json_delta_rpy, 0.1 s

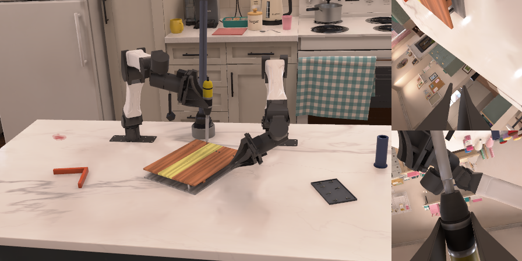R 444 105 1061, 4 97 -25, -100 5 3, 32. L 508 197 872, 38 -85 -38, 60 53 -60, 11. Camera 2036 417 1634, -90 -20 -38, -19 98 -6

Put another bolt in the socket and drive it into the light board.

{"right": {"position": {"x": -5.0, "y": 3.5, "z": -2.3}, "rotation": {"roll": -0.6, "pitch": 0.1, "yaw": -0.6}, "grip": 0.36}, "left": {"position": {"x": 1.0, "y": 6.5, "z": -3.2}, "rotation": {"roll": 0.3, "pitch": 3.0, "yaw": 2.5}}}
